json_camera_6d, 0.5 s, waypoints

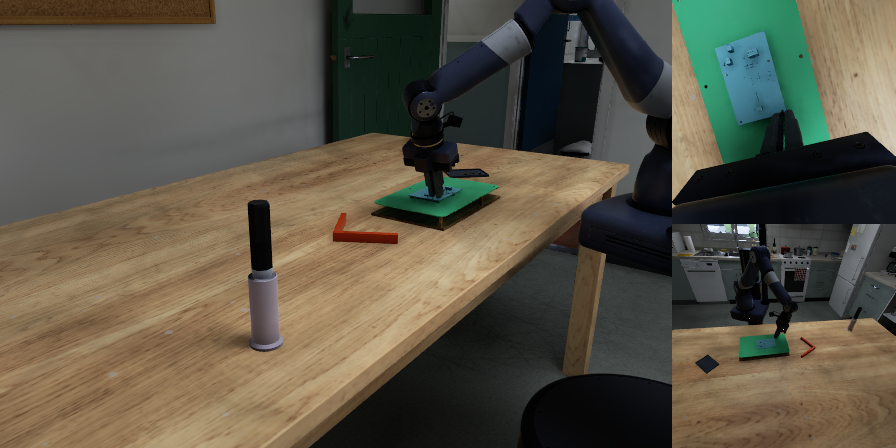R 225 -74 1294, 23 79 57, 80 19 -57, 6. Base. Camera 417, -1 -95 -33
{"arm": {"position": [0.225, -0.074, 1.294], "rotation": [0.557, -0.587, 0.588, 0.800, 0.186, -0.571], "gripper": 0.006}, "base": [0.000, 0.000, 0.000]}

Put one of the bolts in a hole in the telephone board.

{"arm": {"position": [0.224, -0.069, 1.299], "rotation": [0.560, -0.580, 0.591, 0.799, 0.189, -0.571], "gripper": 0.004}, "base": [0.000, 0.000, 0.000]}
